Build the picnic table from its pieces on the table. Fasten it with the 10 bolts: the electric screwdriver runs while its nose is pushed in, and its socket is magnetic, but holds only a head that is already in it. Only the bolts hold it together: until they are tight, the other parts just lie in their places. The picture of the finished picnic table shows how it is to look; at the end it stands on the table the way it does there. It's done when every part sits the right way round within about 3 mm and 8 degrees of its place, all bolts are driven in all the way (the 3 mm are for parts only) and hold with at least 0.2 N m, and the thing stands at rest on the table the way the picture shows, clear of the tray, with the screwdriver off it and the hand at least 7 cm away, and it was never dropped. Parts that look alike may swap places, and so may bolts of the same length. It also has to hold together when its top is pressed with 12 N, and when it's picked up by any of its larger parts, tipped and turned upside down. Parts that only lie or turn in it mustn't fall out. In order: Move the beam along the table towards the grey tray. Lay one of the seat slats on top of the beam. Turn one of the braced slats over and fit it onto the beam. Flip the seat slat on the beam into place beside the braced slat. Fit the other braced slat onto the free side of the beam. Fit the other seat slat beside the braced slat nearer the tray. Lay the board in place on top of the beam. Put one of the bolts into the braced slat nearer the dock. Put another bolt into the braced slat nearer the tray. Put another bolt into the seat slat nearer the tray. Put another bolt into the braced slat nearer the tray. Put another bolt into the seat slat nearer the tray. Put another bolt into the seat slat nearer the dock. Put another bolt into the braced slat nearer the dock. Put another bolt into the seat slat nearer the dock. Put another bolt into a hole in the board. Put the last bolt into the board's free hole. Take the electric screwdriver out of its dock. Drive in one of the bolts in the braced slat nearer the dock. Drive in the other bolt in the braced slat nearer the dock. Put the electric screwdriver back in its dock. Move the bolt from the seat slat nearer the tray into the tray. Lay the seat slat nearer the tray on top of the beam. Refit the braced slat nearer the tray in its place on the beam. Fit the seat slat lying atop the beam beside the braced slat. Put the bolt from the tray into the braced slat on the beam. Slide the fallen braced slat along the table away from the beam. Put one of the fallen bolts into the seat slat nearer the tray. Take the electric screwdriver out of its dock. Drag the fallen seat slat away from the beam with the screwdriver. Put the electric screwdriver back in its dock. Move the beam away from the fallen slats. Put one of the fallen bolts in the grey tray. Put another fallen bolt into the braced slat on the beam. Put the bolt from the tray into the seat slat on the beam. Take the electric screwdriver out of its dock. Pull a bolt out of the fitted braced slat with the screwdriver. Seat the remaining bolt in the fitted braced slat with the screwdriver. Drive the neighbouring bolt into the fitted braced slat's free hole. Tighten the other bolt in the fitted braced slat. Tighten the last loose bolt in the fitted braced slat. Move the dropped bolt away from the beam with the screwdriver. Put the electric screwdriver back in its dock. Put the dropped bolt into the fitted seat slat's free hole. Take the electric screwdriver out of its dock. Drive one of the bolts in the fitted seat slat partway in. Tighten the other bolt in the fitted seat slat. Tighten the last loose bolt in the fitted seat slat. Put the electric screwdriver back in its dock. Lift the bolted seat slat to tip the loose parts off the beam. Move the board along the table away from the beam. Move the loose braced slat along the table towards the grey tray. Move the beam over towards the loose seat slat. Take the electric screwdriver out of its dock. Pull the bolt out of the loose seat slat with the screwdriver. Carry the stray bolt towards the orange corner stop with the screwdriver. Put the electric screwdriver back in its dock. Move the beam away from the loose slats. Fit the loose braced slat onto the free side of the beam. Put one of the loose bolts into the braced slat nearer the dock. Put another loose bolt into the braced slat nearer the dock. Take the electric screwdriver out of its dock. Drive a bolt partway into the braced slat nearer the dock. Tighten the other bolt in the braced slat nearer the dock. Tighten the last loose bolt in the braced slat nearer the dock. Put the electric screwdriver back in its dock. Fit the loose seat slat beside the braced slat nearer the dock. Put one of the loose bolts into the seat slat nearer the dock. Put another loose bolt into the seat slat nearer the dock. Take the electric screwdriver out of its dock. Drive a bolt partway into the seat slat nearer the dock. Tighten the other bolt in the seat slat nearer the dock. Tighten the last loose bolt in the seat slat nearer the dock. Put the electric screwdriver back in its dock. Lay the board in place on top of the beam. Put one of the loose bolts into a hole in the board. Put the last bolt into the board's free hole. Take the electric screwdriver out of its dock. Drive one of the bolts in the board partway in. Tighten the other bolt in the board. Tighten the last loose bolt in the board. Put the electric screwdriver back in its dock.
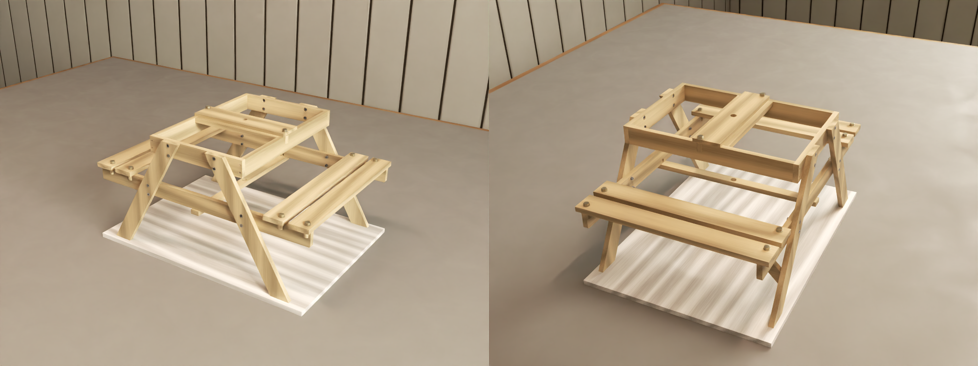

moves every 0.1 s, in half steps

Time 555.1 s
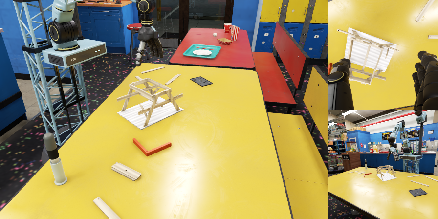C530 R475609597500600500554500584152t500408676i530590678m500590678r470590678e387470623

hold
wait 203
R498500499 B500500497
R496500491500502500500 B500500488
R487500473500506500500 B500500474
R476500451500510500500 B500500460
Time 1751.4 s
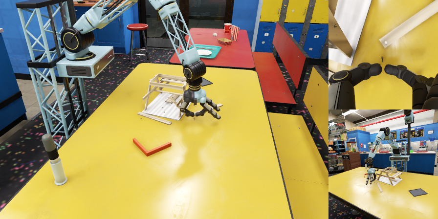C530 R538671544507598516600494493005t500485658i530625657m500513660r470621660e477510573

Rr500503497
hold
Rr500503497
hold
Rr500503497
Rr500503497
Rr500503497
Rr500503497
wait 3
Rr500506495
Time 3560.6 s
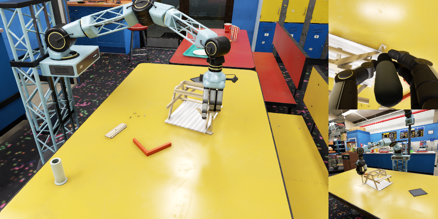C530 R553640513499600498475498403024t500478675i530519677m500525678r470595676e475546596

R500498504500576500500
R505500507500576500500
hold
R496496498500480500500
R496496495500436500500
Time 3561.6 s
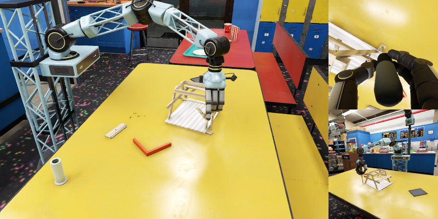C530 R553640513500600498509498400024t500478675i530519677m500525678r470595676e474544594

R498496495500422500500
R501498494500424500500
R502496492500424500500
R502496496500422500500e494486486
R504498497501422498500
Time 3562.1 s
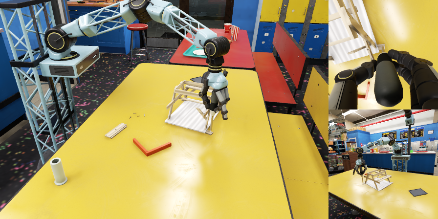C530 R553640511501600498574498432024t500478675i530519677m500525678r470595676e472540590

R505498498501424498500
R505498496500424500500
R506496497498422499500e495494484
R507496499500422500500
R504498500500422500500
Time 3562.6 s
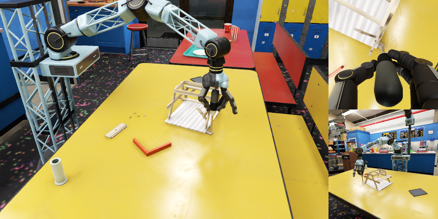C530 R555640511502600499600498492024t500478675i530519677m500525678r470595676e470538585

R503498499501422498500
R504496502501422498500
R504494502500458500500
R499496497500522500500e504506509
R496498498500566500500
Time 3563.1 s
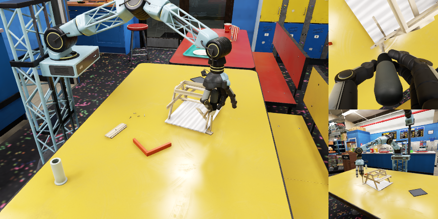C530 R555640510503600501592497539024t500478675i530519677m500525678r470595676e469537581

R493498501500578500500
R491496500500578500500
R492498502500578500500e508508523
R494498503500578500500
R495498504500578500500
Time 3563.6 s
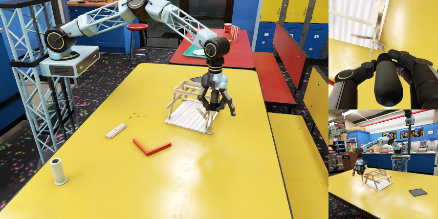C530 R554640511502600499594498466024t500478675i530519677m500525678r470595676e471539587

R494496503500576500500e509512521
R494498503500576500500
R497498505500578500500
R497496505500578500500
R497496505500578500500e508516518
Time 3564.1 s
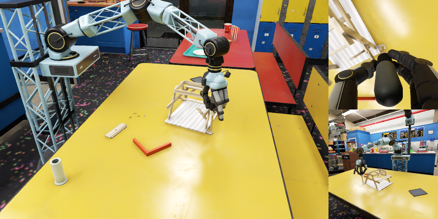C530 R553640512501600497547498412024t500478675i530519677m500525678r470595676e473542592

R499498506500578500500
R501498507501576498500
R500498504501576498500
R500496504500578500500e509520514
R502496508500578500500
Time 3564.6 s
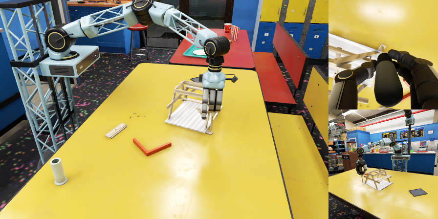C530 R553640513499600498475498403024t500478675i530519677m500525678r470595676e475546596

R503498506500578500500
R501498503500578500500
R502498501500560500500
R503498504500528500500
hold
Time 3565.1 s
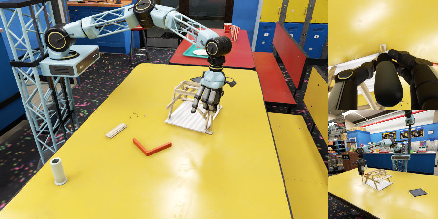C530 R553640514498600499427497432024t500478675i530519677m500525678r470595676e476549597

hold
hold
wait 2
R498496499498502499500
hold
R500496500500500500500
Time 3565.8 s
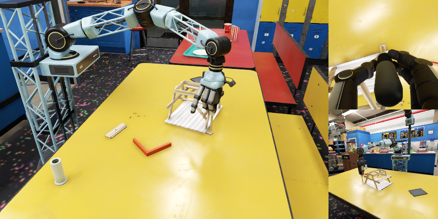C530 R553640514498600498426497432024t500478675i530519677m500525678r470595676e476549598

hold
R500498500
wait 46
R500496500
hold
hold
R498496499
Re502506505
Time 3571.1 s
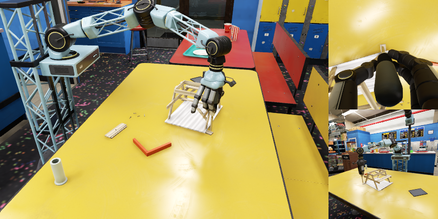C530 R553640514498600499427497432024t500478675i530519677m500525678r470595676e476549597

hold
hold
hold
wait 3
R500496500
R500494500
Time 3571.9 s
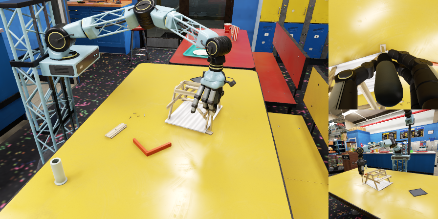C530 R553639514498600499427497432024t500478675i530519677m500525678r470595676e476550598

R499494502
R499494502
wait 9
R498496499
R498494499
R500492500
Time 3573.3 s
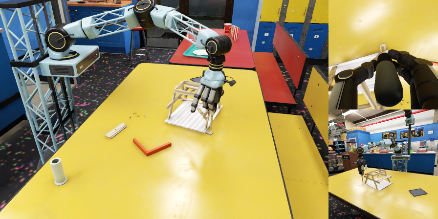C530 R553639514498600499427497432024t500478675i530519677m500525678r470595676e476550598

R500492500
R500494500
hold
R500496500
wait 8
R500494500
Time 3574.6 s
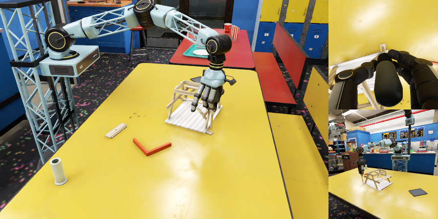C530 R553638514498600499427497432024t500478675i530519677m500525678r470595676e476549598

R500492500
R500490500
R498492499
R500492500
R500492500
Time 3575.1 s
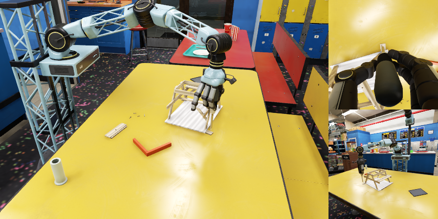C530 R554636514498600499427497432024t500478675i530519677m500525678r470595676e476549598

hold
hold
R500496500
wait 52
R497496501
R498488499
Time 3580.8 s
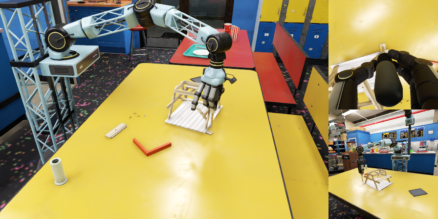C530 R553636514498600499427497432024t500478675i530519677m500525678r470595676e476548598

R496478498
R490470493501498498500
R482466486503494499500
R469472472504488497500
R456484459506482497500
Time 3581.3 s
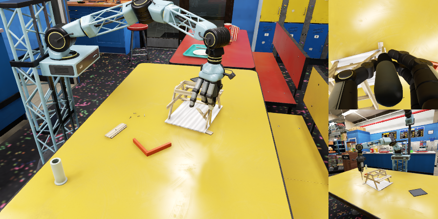C530 R550630511499600500430499429024t500478675i530519677m500525678r470595676e474543596

R448492454507480495500
R442500451508478493500e487476470
R439500454508476493500
R437502457508476493500t500523490
R436502459508476493500
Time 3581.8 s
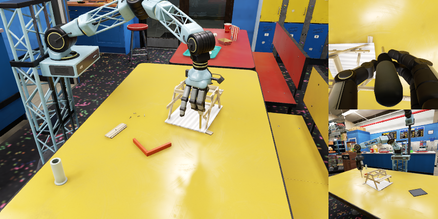C530 R534630499504600509447509416024t500478675i530519677m500525678r470595676e470535587

R434506462506474492500
R432508466507474490500e482472470
R430508469506472489500
R429508476506470489500
R426508481507470488500
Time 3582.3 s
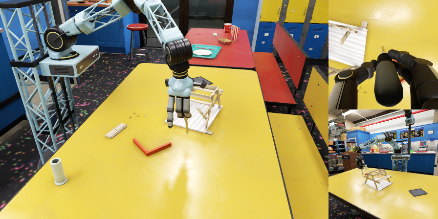C530 R516633490510598517472519406024t500478675i530519677m500525678r470595676e464527578

R425506487505468487500e474468472
R425506492503466486500
R426508499504464484500
R423506500504464484500
R426506506502464483500e470466475
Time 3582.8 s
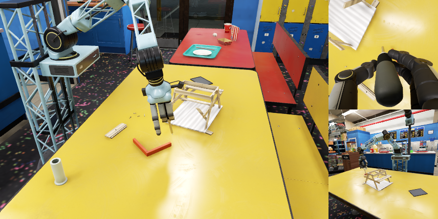C530 R496635488518595525507525403023t500478675i530519677m500525678r470595676e456517570

R432506516500462482500
R433506523500460482500
R429506526500460479500
R432504529500462479500e466466484
R438502535497462480500
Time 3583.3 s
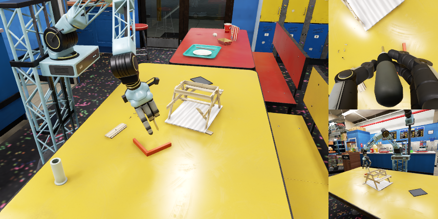C530 R477638495525591533545519413023t500478675i530519677m500525678r470595676e446507565

R443500540497460480500
R443498542497460480500
R446498541495462479500
R452498543495464479500e470472497
R461502538495470484500
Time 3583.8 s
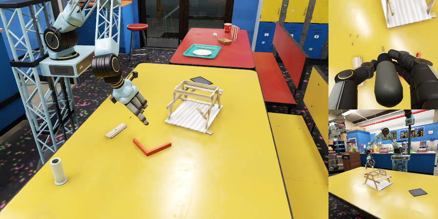C530 R463638506530587538575503434023t500478675i530519677m500525678r470595676e436498563

R472508531498476487500
R483516518499486493500
R493522505499494497500
R497526501
R499524502
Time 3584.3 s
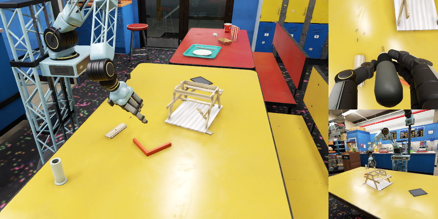C530 R459642511531586540583496444023t500478675i530519677m500525678r470595676e435498560

R500516500
R500508500
R498502499
hold
hold
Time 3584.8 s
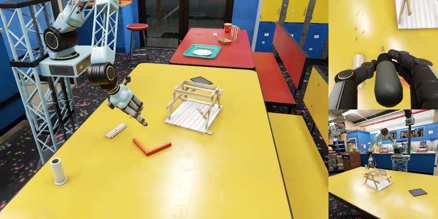C530 R459646511531586540583497444023t500478675i530519677m500525678r470595676e436500559

hold
hold
hold
hold
R500498500
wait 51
R501500498
R502502496
R500504496
R499504497
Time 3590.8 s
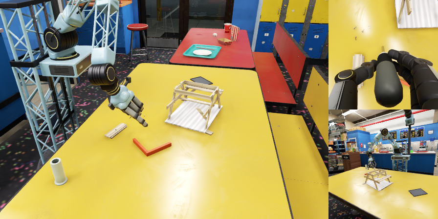C530 R459647510531586541583497444023t500478675i530519677m500525678r470595676e437500558

R501504498
hold
R500500500
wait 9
R498498499
R497500496
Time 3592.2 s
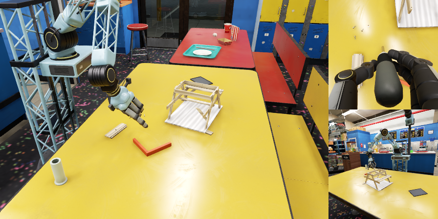C530 R459648510531586540583497444023t500478675i530519677m500525678r470595676e437501558

R497500496
R497500496
hold
hold
hold
hold
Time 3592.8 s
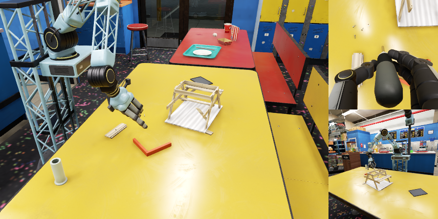C530 R459648509531586541583497444023t500478675i530519677m500525678r470595676e437502557

hold
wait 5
R498500499
R497500496
R497500496
R498500499
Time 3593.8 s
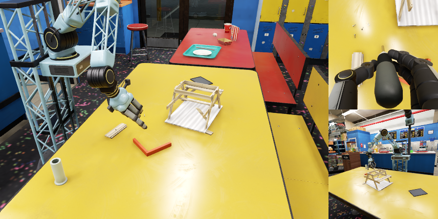C530 R458649509531586541583497444023t500478675i530518677m500525678r470595676e437502556

hold
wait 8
R498500499
hold
R499500497
R499500497
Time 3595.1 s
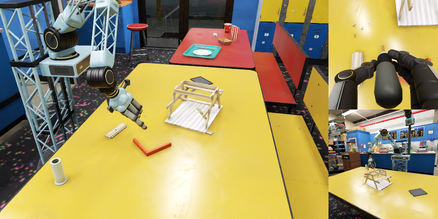C530 R458649509531586541583497444023t500478675i530518677m500525678r470595676e437502556

R497500496
R498500499
hold
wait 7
R498498499
R499498497
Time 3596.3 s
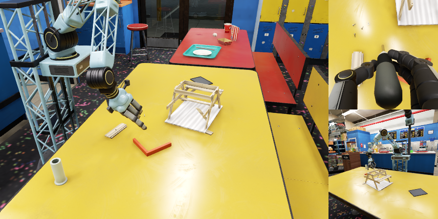C530 R458649508531586541583497444024t500478675i530518677m500525678r470595676e437503556

R497496494t500524489
R493494492i500480492
R492490489e501502498
R491484486m500481493
R491480486
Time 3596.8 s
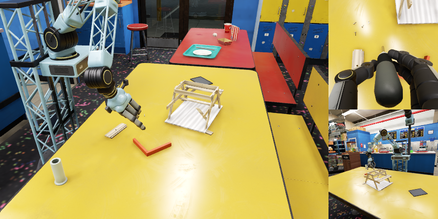C530 R457648506531586541583497444023t500478675i530519677m500525678r470595676e437502555

R491478486
R492482489
R495488493
R496492495
hold
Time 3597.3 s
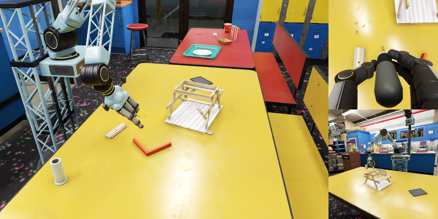C530 R455644503531586540583497444023t500478675i530519677m500525678r470595676e435501555

R500498500
hold
hold
hold
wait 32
R503500504
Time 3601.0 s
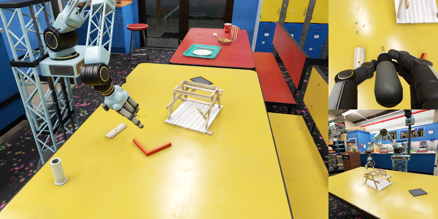C530 R455644503531586540583497444023t500478675i530519677m500525678r470595676e435501555

R506502510
R511504517
R514504521
R513506523
R511506522
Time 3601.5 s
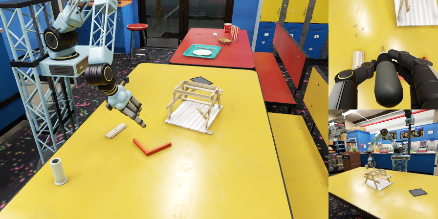C530 R457645507531586540583497444023t500478675i530519677m500525678r470595676e436500557

R508508515
R505508507e510508503
R503506504
hold
R497500501
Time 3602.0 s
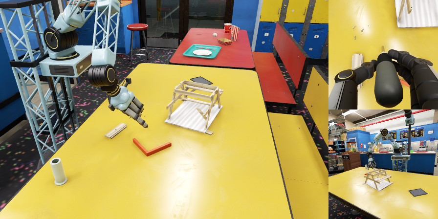C530 R459648510531586541583497444023t500478675i530519677m500525678r470595676e438501558

hold
hold
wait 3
R500500500
hold
R500500500
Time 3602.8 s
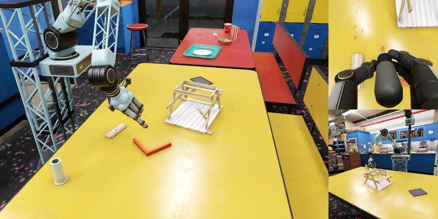C530 R459648510531586540583497444023t500478675i530519677m500525678r470595676e438502558

hold
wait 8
R499500497
R497502496
hold
R500500500
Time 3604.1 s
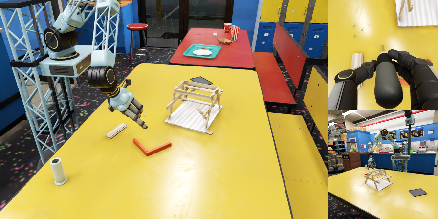C530 R459649509531586541583497444023t500478675i530519677m500525678r470595676e438502557

hold
Ri500480492
hold
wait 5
R498500499
R497502496
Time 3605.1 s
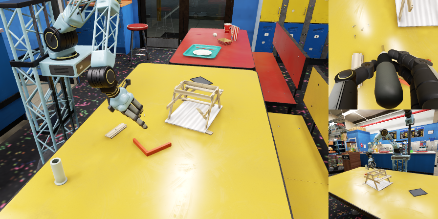C530 R459649509531586541583497444023t500478675i530519677m500525678r470595676e438502557

hold
hold
hold
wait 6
R498500499
R496502498
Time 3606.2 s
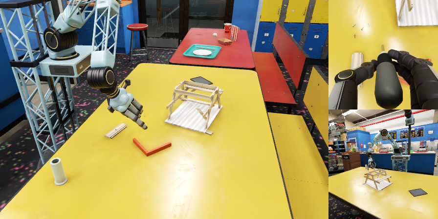C530 R458649509531586541583497444023t500478675i530518677m500525678r470595676e438503556

hold
R498500499i500481492
hold
hold
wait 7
R499500497
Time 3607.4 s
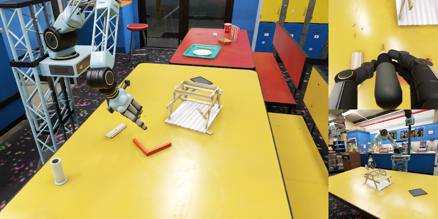C530 R458650509531586541583497444023t500478675i530518677m500525678r470595676e438503556

Ri500481493
R498500499
hold
hold
hold
hold
Rm500480493
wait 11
Ri500482493
hold
hold
hold
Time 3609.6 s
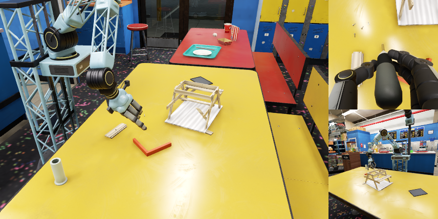C530 R458650508531586541583497444023t500478675i530518677m500525678r470595676e438503556

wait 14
Ri500482494
hold
hold
Rm500480492
hold
R498500499
R497500496
R498498495
R497498496
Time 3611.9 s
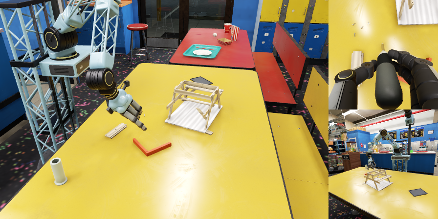C530 R458650508531586541583497444023t500478675i530519677m500525678r470595676e438503555

hold
hold
hold
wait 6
R497498496
R498498495
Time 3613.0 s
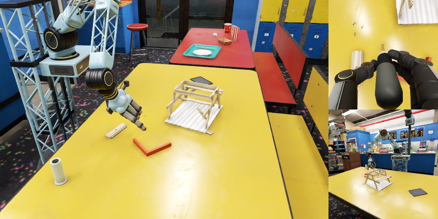C530 R457650507531586541583497444023t500478675i530519677m500525678r470595676e438503555

hold
hold
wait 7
R496500498
R496500495
hold
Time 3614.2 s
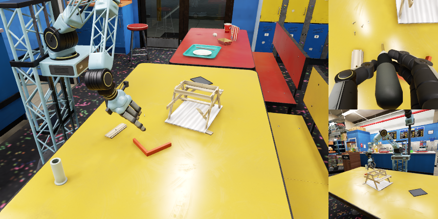C530 R457650507531586541583497444023t500478675i530519677m500525678r470595676e437504554

R499498497
hold
hold
hold
Ri500483494
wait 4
R499498497
R496500495
hold
